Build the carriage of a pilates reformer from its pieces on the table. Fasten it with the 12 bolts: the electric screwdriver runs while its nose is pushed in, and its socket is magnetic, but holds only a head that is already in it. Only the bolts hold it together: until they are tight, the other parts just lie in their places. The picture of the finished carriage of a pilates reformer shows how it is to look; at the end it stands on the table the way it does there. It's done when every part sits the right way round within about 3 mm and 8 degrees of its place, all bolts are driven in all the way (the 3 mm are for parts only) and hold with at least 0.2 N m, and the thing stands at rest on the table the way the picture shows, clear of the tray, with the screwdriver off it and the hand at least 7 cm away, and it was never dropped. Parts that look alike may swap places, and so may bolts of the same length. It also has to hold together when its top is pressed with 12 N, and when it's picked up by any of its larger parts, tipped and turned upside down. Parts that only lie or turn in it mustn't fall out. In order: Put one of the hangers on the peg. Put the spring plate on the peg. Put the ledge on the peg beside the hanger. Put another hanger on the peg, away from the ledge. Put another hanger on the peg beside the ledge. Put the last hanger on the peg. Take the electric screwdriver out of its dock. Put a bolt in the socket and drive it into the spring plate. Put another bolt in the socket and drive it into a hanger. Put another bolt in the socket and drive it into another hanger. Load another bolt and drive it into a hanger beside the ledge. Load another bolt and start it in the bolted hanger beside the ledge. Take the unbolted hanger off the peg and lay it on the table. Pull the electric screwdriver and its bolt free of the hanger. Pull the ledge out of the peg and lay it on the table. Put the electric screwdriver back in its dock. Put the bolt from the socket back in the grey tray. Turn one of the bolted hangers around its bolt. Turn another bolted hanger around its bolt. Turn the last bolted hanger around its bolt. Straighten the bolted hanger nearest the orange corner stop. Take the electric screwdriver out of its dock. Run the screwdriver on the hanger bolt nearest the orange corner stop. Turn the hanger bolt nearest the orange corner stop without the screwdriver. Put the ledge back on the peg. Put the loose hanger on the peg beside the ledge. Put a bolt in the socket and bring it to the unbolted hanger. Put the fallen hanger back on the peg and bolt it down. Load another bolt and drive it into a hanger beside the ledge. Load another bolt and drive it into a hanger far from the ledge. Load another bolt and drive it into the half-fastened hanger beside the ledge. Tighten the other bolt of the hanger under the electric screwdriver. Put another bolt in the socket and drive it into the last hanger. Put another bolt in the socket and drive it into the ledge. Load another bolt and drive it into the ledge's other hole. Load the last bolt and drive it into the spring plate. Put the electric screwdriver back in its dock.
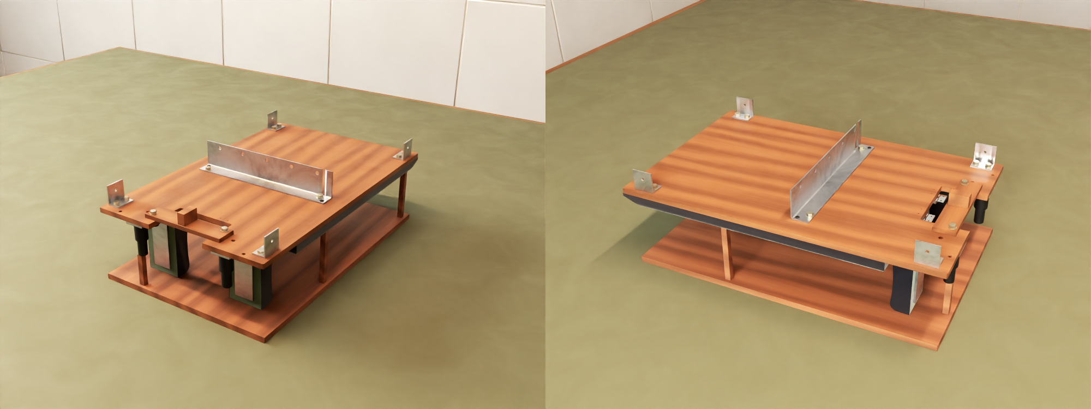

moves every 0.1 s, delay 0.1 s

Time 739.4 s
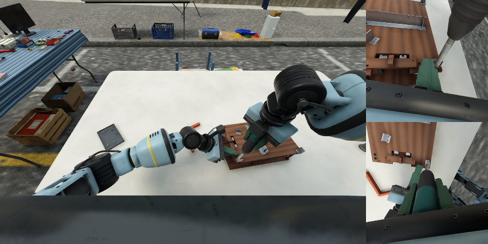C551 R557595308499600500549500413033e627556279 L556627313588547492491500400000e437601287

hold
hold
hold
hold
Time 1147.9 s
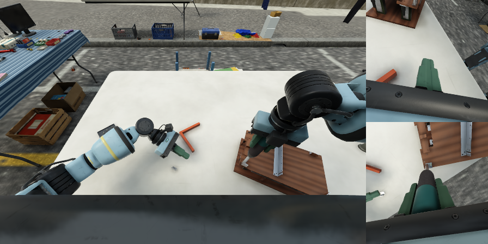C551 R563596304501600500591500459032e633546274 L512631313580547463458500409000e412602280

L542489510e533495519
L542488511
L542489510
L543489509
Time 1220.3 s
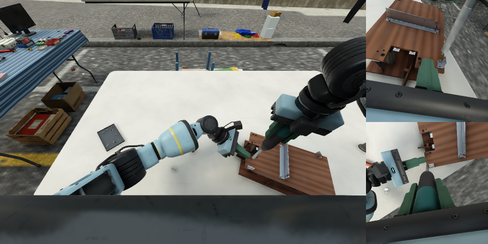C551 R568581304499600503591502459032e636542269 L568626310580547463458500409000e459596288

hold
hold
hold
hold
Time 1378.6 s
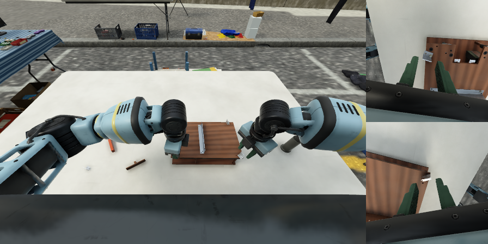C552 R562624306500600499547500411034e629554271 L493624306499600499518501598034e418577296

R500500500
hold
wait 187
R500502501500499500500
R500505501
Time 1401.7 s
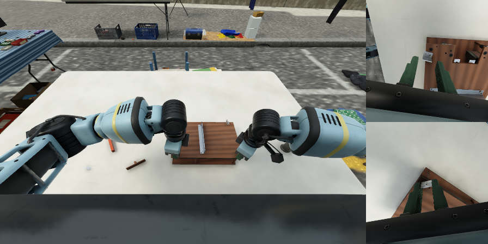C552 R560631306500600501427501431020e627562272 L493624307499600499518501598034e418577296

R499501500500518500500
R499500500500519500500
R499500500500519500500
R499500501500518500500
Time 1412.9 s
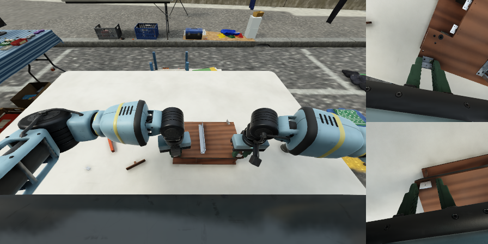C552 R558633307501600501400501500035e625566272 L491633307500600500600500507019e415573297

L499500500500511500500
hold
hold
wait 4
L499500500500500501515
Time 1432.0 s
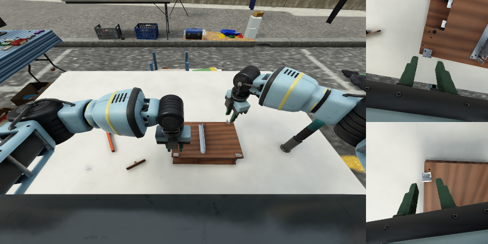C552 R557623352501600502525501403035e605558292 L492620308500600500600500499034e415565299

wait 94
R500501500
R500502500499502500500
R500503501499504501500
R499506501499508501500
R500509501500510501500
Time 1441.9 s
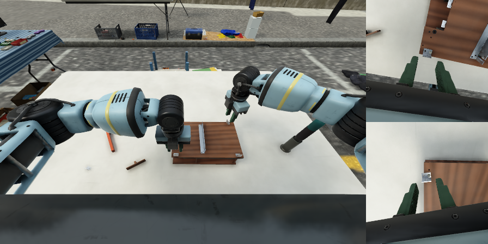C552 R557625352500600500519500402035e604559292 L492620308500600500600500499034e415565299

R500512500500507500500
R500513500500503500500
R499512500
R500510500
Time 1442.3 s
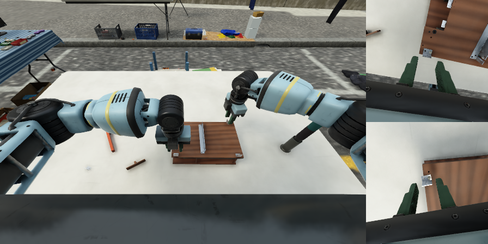C552 R557630352500600500513501401035e603561292 L492620308500600500600500499034e415565299

R500506500
R500503500
R500501500
R500501500
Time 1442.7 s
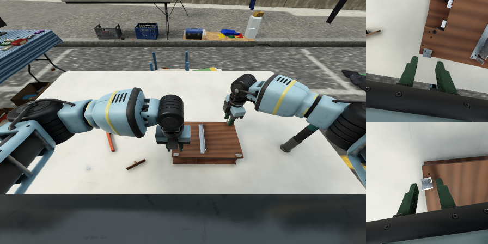C552 R557632352500600500513501401035e603562292 L492620308500600500600500499034e415565299

R500500500500500500480
hold
hold
hold
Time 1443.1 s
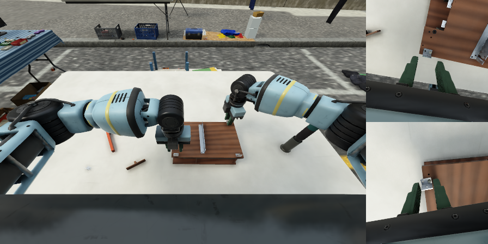C552 R557632352500600500513500401020e603562292 L492620308500600500600500499034e415565299

hold
R500500500500500500494
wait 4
R500500500500501500500
R501500501500507500500
R501500501500514500500
R501500500500517500500
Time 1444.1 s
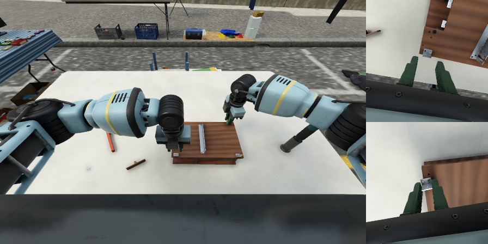C552 R557632352500600500502500400020e603562292 L492620308500600500600500499034e415565299

R501500500500517500500
R501500500500517500500
R501500501500518500500
R501500500500518500500
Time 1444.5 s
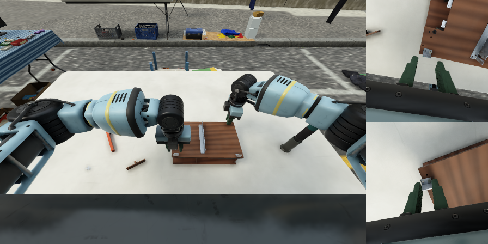C552 R557632352500600501480501402020e603563292 L492620308500600500600500499034e415565299

R501500500500518500500
R501500500500517500500
R501500500500517500500
R501500500500517500500
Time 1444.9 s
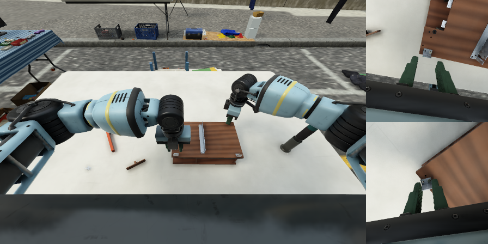C552 R558632353500600501455501411020e603564291 L492620308500600500600500499034e415565299

R501500500500517500500e501498501
R501500500500517500500
R501500500500517500500
R501500500500518500500
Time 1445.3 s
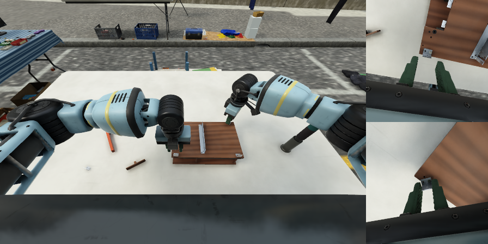C552 R558631352500600501433501425020e604563291 L492620308500600500600500499034e415565299

R501500500500518500500
R501500500500517500500
R501500499500517500500
R502500499500518500500
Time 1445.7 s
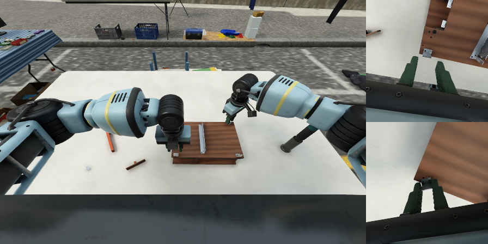C552 R559631352500600501416501445020e604563291 L492620308500600500600500499034e415565299

R501500499500517500500
R501500499500517500500
R501500499500517500500
R501500499499518500500
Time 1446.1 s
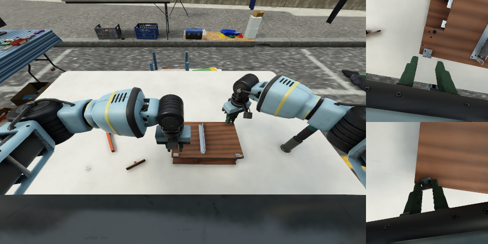C552 R559631352501600502405501469020e604564290 L492620308500600500600500499034e415565299

R501500499499518500500
R501500499500517500500
R501500498500516500500
R500500499500510500500
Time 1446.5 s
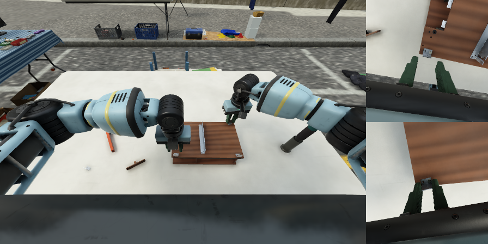C552 R559631352501600501400501495020e605565290 L492620308500600500600500499034e415565299

R500500499
hold
hold
hold
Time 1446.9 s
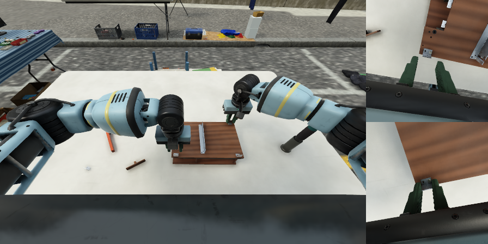C552 R560631352501600501400501501020e605565290 L492620308500600500600500499034e415565299

hold
hold
R500500499500500500514
hold
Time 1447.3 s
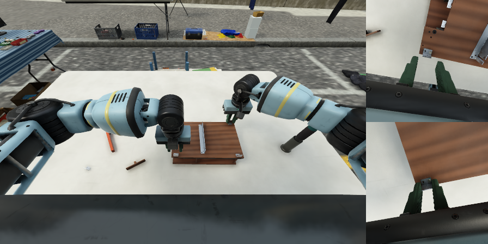C552 R560631352501600501400501501025e605565290 L492620308500600500600500499034e415565299

R500500500
hold
hold
hold
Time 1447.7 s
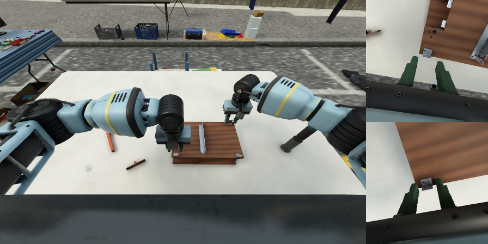C552 R559631352501600501400501501034e605565290 L492620308500600500600500499034e415565299

hold
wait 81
R500499500 L500500500500500500478
R500497500 L500501500
R500494500 L501503501
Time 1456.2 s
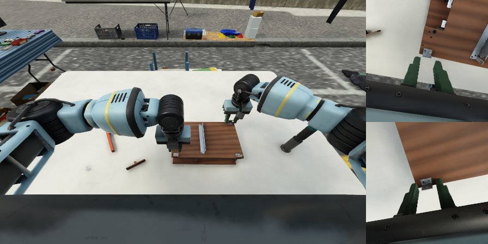C552 R560631352501600501400501501034e605565290 L492620308500600500600500499013e415565299

R500489500 L502506502
R501484499 L503509502500501500500
R502479496 L503511503
R504478491 L503511504500501500500
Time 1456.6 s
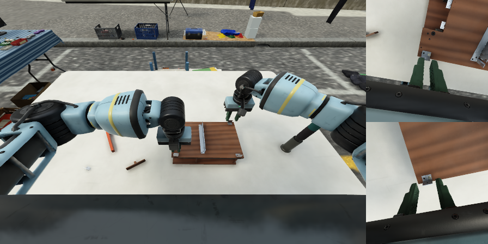C552 R560624351501600501400501501034e607562290 L493624309500600500600500498012e416567299

R507479486 L503510504
R509482482 L503508502
R510487479 L501505501
R511490479 L500503500
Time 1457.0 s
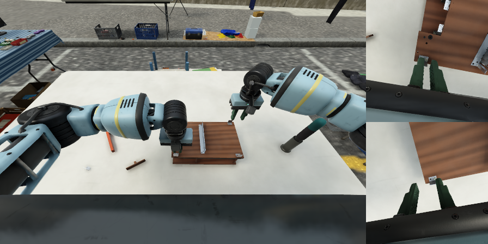C552 R563616344501600502400501501034e614558285 L494627310500600500600500498012e418568299

R510493482e515493488 L500502500
R507495486
R504497492
R502499496
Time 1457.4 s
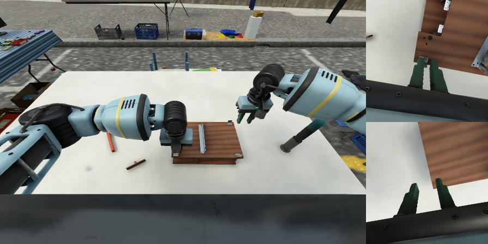C552 R567615338501600502400501501034e619557281 L494628310500600500600500498012e418569299

R501499498
R501499498
hold
hold
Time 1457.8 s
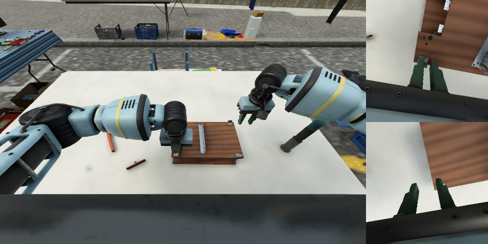C552 R567614337501600501400501501034e620557281 L494628310500600500600500498012e418569299

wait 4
L500501500
L500503500
L500504500
L500504500
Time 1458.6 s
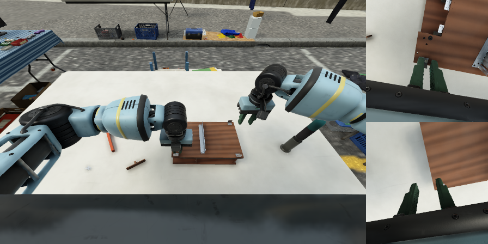C552 R567614337501600501400501501034e620557281 L494629310500600500600500498012e418569299

L500504500
L500504500
L500504501
L500504501
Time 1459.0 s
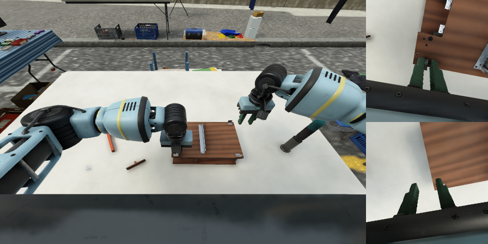C552 R567614337501600501400501501034e620557281 L494631310500600500600500498012e418570298

L500504500
L500504500
L500504500
L500504500
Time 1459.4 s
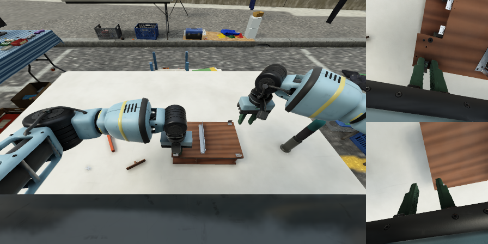C552 R567614337501600501400501501034e620557281 L494632310500600500600500498012e418571298

hold
L500502500
hold
L500501499
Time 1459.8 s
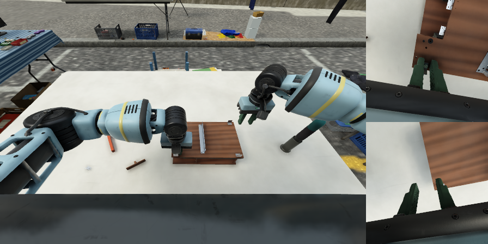C552 R567614337501600501400501501034e620557281 L494633310500600500600500498012e418571298

L500501499
L500501500
L500501501
L500501500
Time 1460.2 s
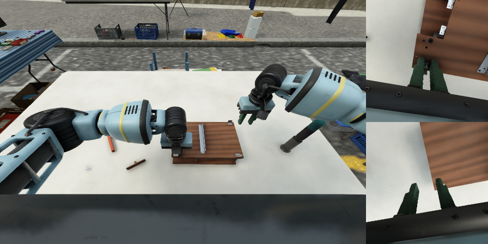C552 R567614337501600501400501501034e620557281 L494634310500600500600500498012e418572298

hold
L500501500
L500502500
L500500500
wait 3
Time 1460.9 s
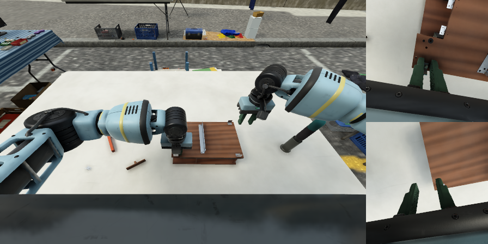C552 R567614337501600501400501501034e620557281 L494634310500600500600500498012e418572298

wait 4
L500499500
L500499500500500500488
hold
hold
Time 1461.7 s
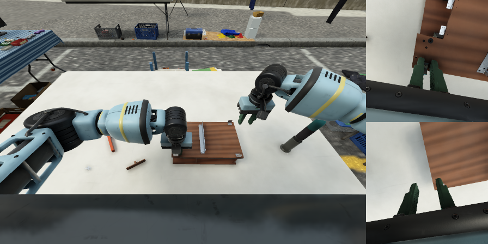C552 R567614337501600501400501501034e620557281 L494633310500600500600500498006e418572298

hold
hold
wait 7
L500500500500498500500
L500500500500490500500
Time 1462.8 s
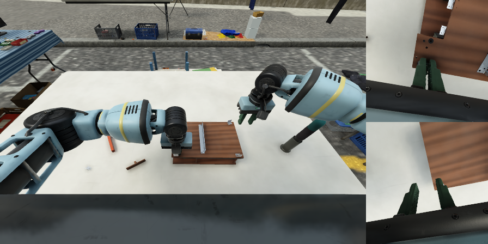C552 R567614337501600501400501501034e620557281 L494633310500600500600500500006e418572298

L500500500500484500500
L499500500500482500500
L500500500500484500500
L500500500500491500500
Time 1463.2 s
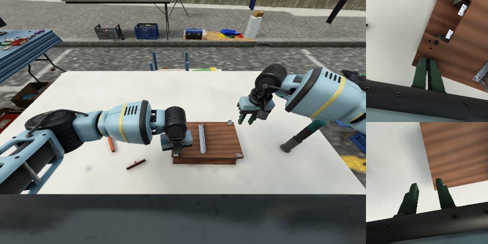C552 R567614337501600501400501501034e620557281 L494633310499600500597501524006e418573297

hold
hold
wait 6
L500500500500495500500
L500500500500488500500
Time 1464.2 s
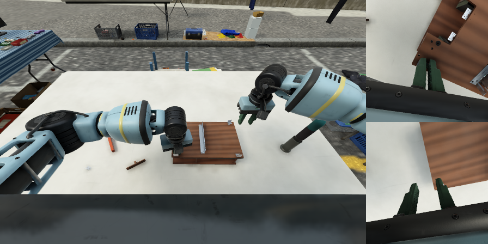C552 R567614337501600501400501501034e620557281 L494633310500600500597501525006e418574297

L499500500501483500500
L499500499501482500500
L500500499500481500500
L499500499500481500500
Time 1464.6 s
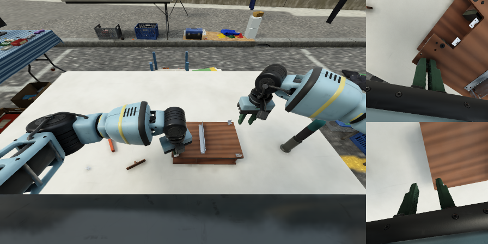C552 R567614337501600501400501501034e620557281 L493633310499600501588500548006e418575296

L500500500500485500500
hold
hold
hold
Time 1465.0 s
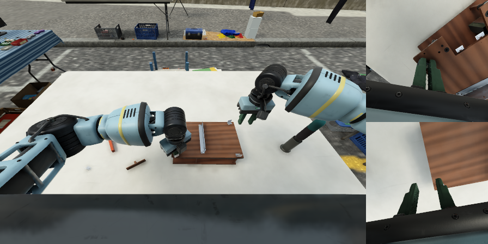C552 R567614337501600501400501501034e620557281 L493633310499600500578501562006e418576296

L500499500
hold
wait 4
L500499500500494500500
L500499500500487500500
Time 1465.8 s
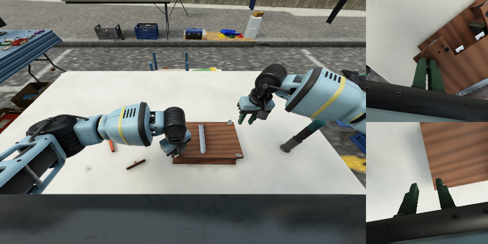C552 R567614337501600501400501501034e620557281 L493633310499600500576501564006e417577296

L499499500500482500500
L500500500500481500500
L500500499500481500500
L500499499500481499500
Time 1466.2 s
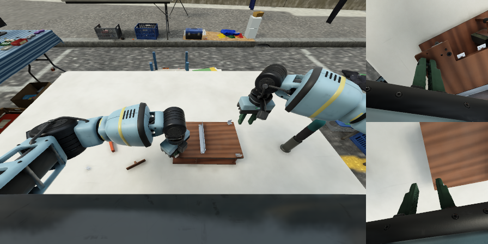C552 R567614337501600501400501501034e620557281 L493633310499600500556501583006e418579295

L500499499500481499500
L500499499500482500500e500501499
L500499499500487500500
hold
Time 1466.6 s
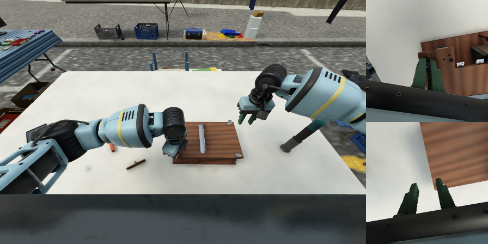C552 R567614337501600501400501501034e620556281 L493633309499600500534500594006e417580294

hold
hold
hold
hold
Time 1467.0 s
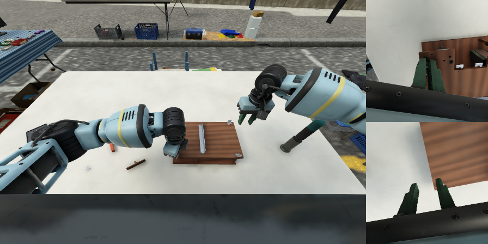C552 R567614337501600501400501501034e620557281 L493633309500600500534500594006e417580294

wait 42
L500500500
hold
hold
L500500500500497500500
L500500500500493500500
L500500500500491500500
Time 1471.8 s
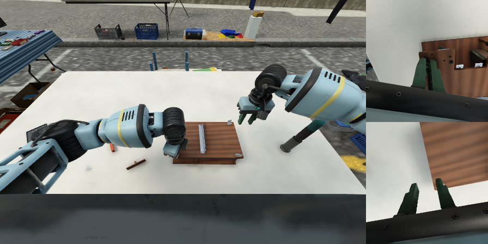C552 R567614337501600501400501501034e620557281 L493633309500600500531500595006e417581294

L500500500500501500500
hold
hold
hold
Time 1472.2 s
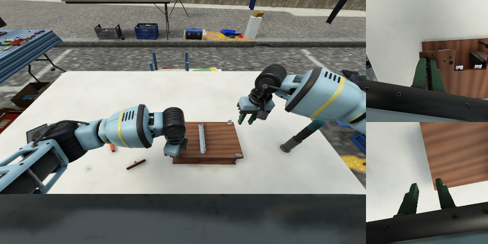C552 R567614337501600501400501501034e620557281 L493633309500600500530500595006e417581294

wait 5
L500500500500500500514
L500500500500500500507
hold
hold
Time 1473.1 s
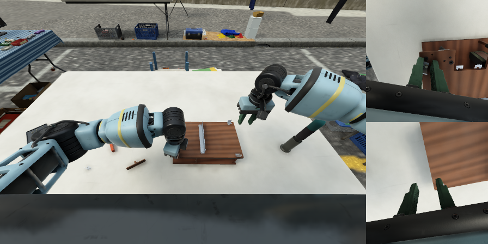C552 R567614337501600501400501501034e620557281 L493633309500600500530500595013e417581294

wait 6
L500500500500501500500
L500500500500507500500
L500500501500513500500
L500500501500516500500
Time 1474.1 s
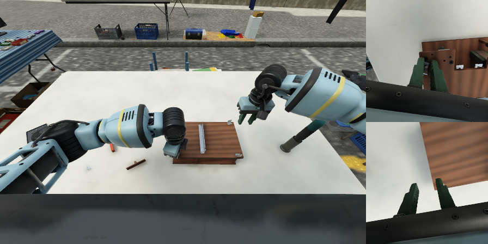C552 R567614337501600501400501501034e620557281 L493634310500600500539500592013e417580294

L501500501500517500500
L501500501500517500500
L501500500500517500500
L500500500501517500500
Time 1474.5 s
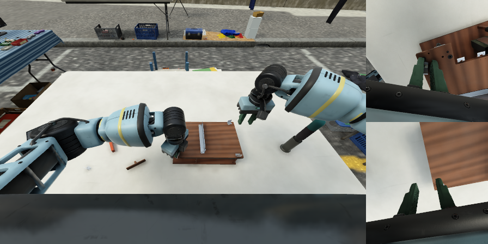C552 R567614337501600501400501501034e620557281 L493634310499600500561501579013e417578295

L500500501501518500500
L500500501500518500500
L501500501499517500500
L501500501500517500500
